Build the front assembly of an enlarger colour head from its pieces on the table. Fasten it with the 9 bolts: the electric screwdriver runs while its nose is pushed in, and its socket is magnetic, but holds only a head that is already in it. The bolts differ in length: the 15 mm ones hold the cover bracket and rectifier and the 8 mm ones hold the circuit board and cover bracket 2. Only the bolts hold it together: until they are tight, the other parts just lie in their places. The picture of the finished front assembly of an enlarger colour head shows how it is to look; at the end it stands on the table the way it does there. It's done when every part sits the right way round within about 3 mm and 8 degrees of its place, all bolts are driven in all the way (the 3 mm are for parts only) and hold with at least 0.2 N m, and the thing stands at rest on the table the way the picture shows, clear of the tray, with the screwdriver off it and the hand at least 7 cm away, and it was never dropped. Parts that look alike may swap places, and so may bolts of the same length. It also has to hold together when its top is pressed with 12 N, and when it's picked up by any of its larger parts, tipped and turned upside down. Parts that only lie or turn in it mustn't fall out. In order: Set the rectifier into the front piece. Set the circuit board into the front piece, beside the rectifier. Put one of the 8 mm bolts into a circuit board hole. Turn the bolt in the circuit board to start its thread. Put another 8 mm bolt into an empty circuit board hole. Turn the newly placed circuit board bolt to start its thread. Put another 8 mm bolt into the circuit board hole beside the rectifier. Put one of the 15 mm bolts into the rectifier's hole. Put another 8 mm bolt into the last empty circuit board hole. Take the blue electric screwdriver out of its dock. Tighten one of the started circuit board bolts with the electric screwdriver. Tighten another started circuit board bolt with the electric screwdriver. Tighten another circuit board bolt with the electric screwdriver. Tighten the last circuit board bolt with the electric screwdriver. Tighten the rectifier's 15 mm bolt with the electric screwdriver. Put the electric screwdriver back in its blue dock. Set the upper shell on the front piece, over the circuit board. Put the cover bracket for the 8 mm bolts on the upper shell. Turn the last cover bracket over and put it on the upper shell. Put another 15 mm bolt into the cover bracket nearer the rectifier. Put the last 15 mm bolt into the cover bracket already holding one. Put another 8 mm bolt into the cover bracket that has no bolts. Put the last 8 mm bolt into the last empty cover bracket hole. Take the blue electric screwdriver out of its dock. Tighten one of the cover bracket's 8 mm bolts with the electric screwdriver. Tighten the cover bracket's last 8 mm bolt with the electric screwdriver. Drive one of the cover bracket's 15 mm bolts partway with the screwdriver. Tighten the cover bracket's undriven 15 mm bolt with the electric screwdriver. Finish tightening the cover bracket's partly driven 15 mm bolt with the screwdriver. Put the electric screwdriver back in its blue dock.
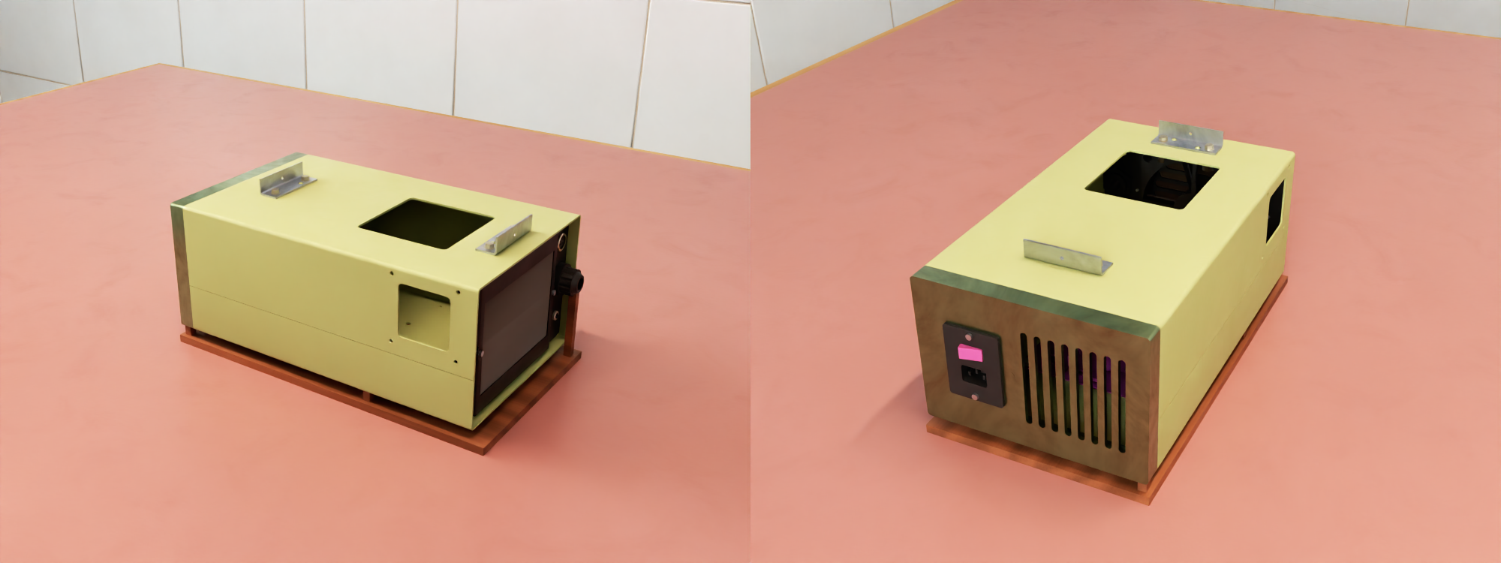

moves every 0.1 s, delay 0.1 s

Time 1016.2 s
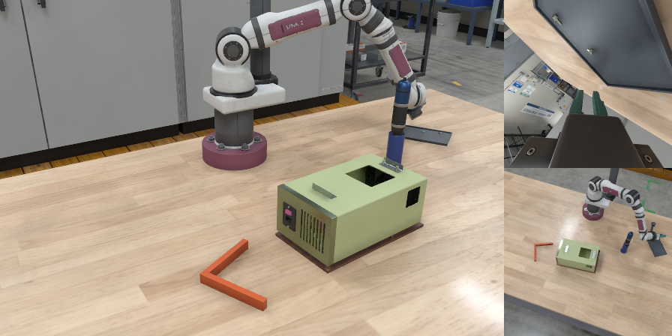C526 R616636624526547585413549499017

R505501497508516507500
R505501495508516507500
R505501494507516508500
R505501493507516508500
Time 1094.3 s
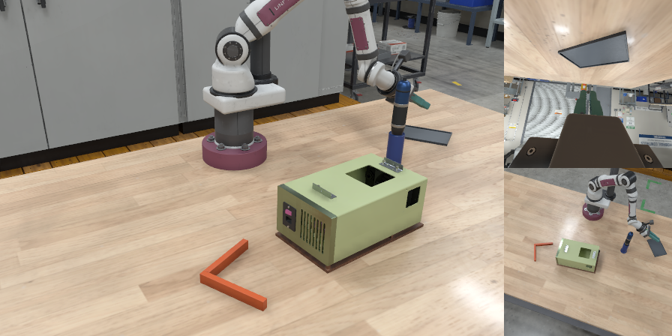C526 R617617594572552546446501584006

R481462469495498506500
R482464468495498505500
R485468467495499504500
R488473465495499504500
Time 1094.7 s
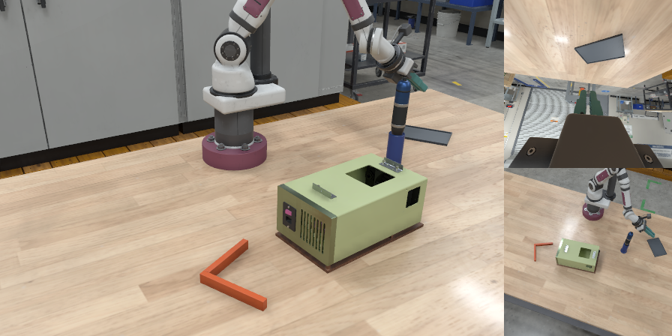C526 R609601581567559545443502582006

R492477462494500504500
R496480459494500504500
R498483456493500504500
R496487453493500505500
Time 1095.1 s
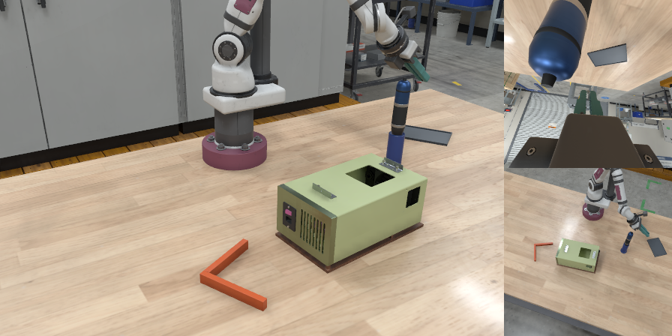C526 R606592566563566541442505582006

R492493449493500506500
R486498447492500508500
R480502447492500509500
R475504449492499510500
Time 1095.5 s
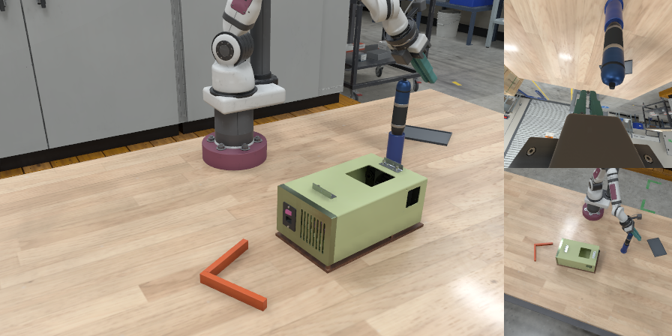C526 R602589545557575534441508580006

R471507452492499511500
R468508454492499511500
R465510454492499512500
R464510454492499512500
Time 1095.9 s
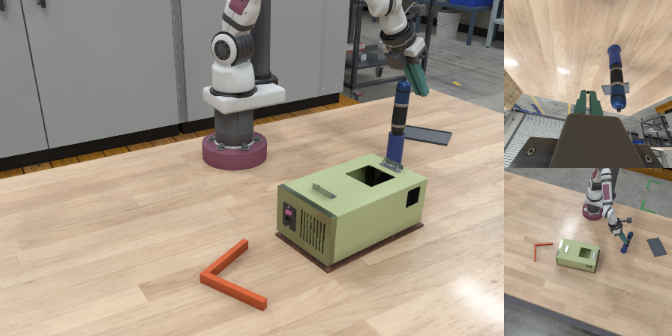C526 R590591526546584527439508579006

R463510454492499512500
R462510454492499512500
R462509455492499512500
R463508455492499512500
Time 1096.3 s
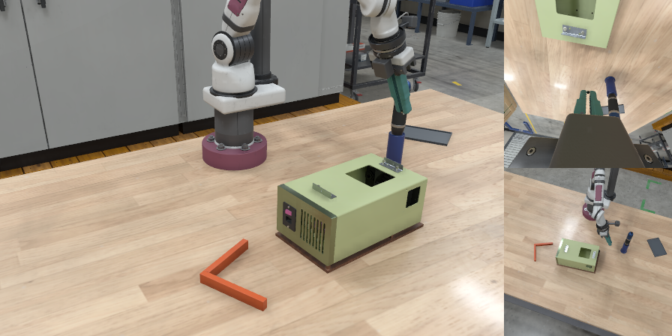C526 R575595508532593519436506577006

R463507454492499513500
R463505454491499513500
R462505455491499512500
R461505455492499512500
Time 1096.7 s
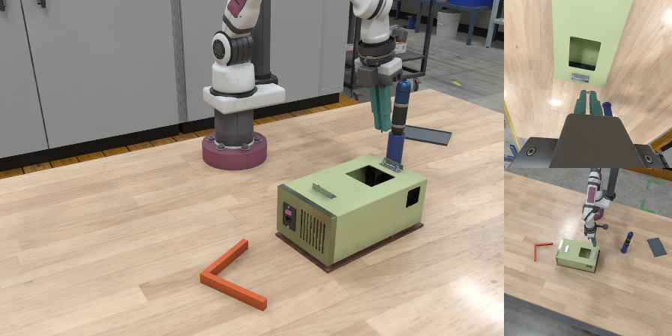C526 R560597489517598509434504575006

R461505454492499513500
R463504454492499513500
R464504456492499512500
R467507461492499511500
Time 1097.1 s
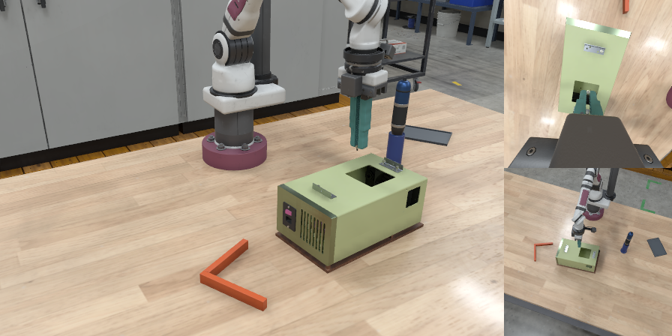C526 R545599471501600500433500574006

R475512470494499508500
R484518480496499506500
R491523490
R496524496
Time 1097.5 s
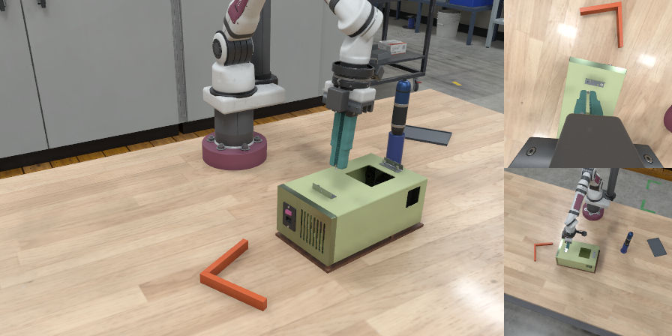C526 R536605460491599494432498573006

R499521499499500501500
R501516500
R501508500
R500503500
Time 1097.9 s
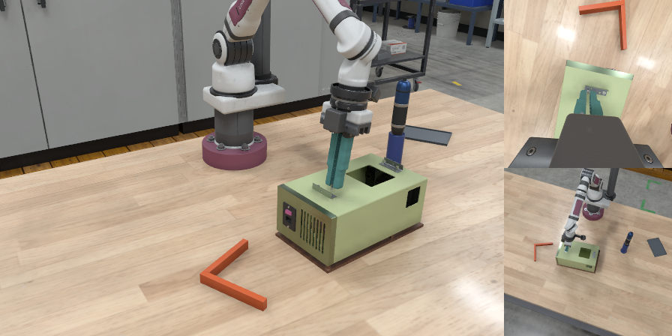C526 R536612460490599492432498573006

hold
hold
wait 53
R500502500
R500504500
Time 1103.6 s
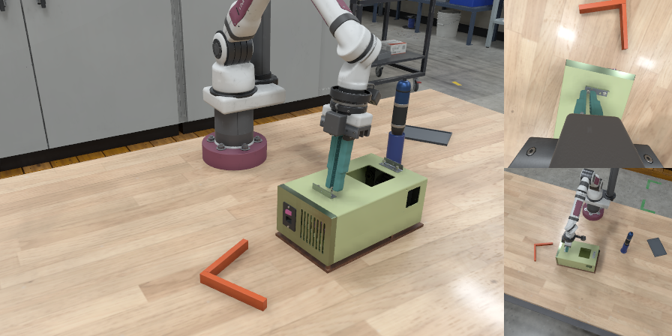C526 R536613460490599492432498573006

hold
hold
hold
hold
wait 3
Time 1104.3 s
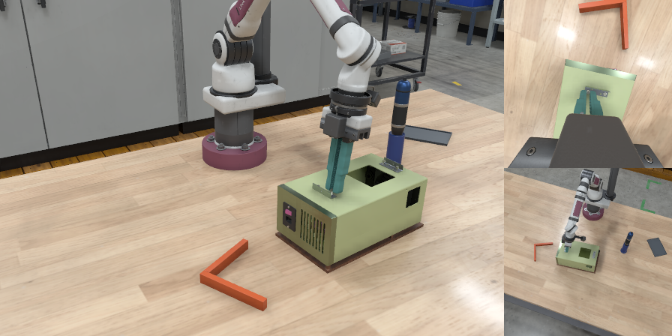C526 R536614460490599492432498573006

R500501500
R500502500
R500503500
R500503500
R500503500
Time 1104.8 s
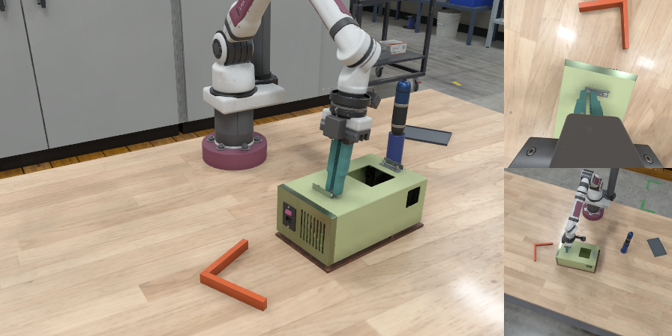C526 R536615460490599492432498573006

hold
R500502500
R500502500
R500502500
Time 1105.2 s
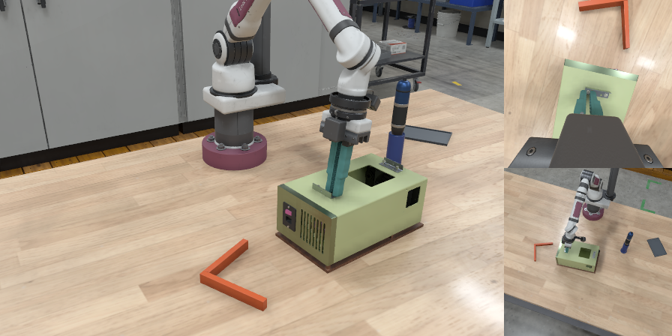C526 R536616460490599492432498573006

hold
hold
hold
hold
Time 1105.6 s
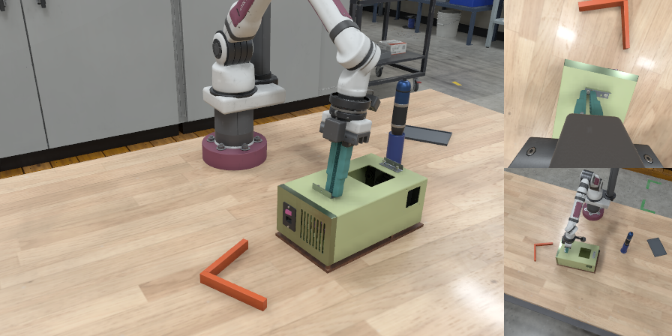C526 R536616460489599492432498573006

hold
hold
R501501500500500499514
R501501500500500499505
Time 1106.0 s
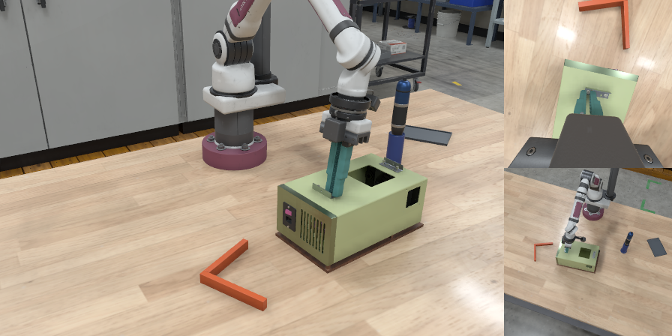C526 R536616460490599492432499573006

hold
hold
hold
hold
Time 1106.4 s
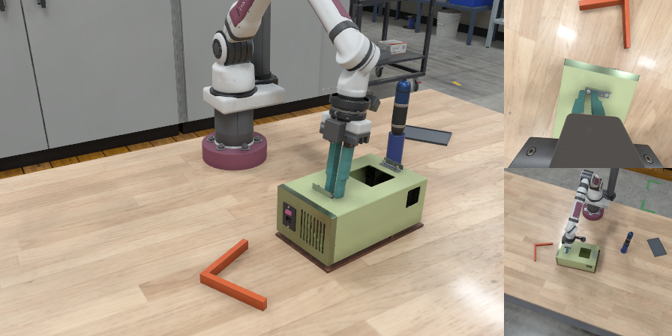C526 R536616460490599492432499573011

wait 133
R500498500
R500493500
R500485500
R501475501500501501500
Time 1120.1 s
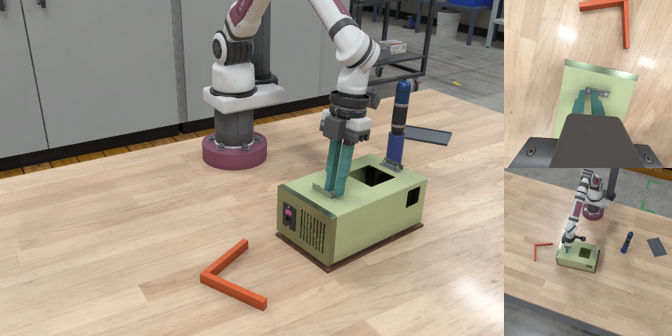C526 R536613460490599492432499573011

R505470506501503501540
R514472515501507503540
R524478524501512504540
R532483533501515505540
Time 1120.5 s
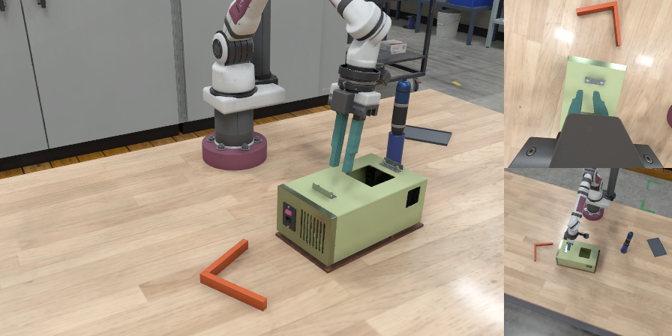C526 R541602465486599494439497579034

R536486538501517506528
R537487540501518506500
R536488540501518506500
R535488541500518505500
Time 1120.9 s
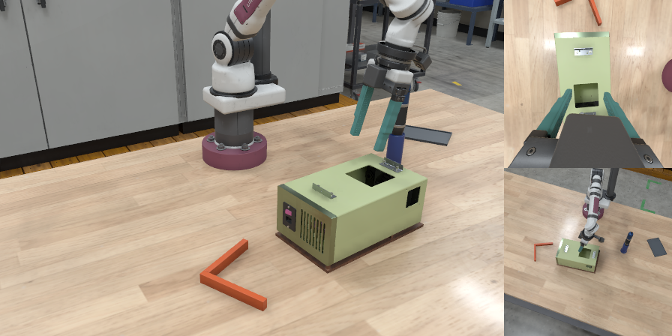C526 R556596481477597498460492591062

R534489542500518505500
R533489542500518505500
R533490542500518505500
R533490543500518504500
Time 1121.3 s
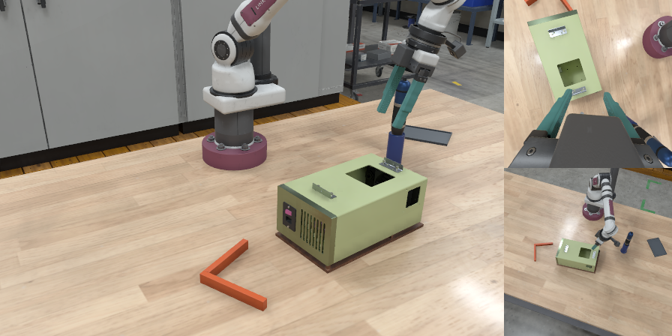C526 R570591498470595503485492598062

R533491544500518504500
R532492545499518504500
R531492545499519504500
R531493546499519503500
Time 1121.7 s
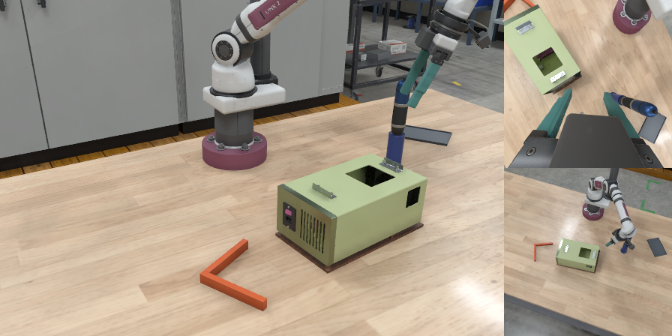C526 R583586517466593510511494599062

R530495548499518503500
R526499550499518503500
R521504548499517504500
R511513541499513505500
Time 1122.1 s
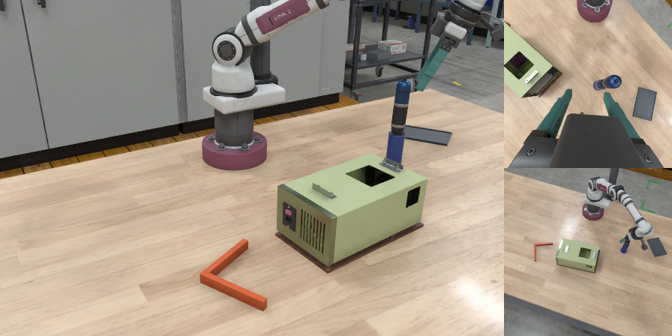C526 R593586536464592516535498594062

R502521531499508504500
R497524520500504502500
R495523513501503500500
R494520507
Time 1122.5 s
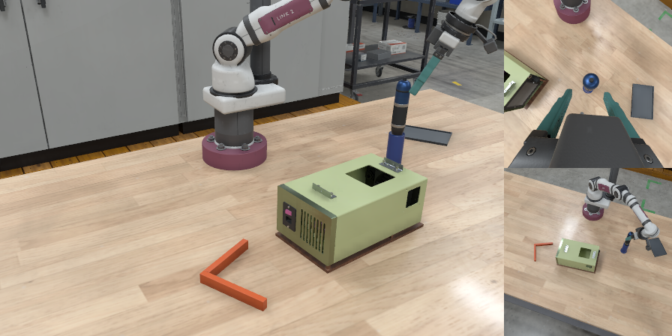C526 R593595546461591518542500591062

R495515504
R497507502500500499500
hold
hold
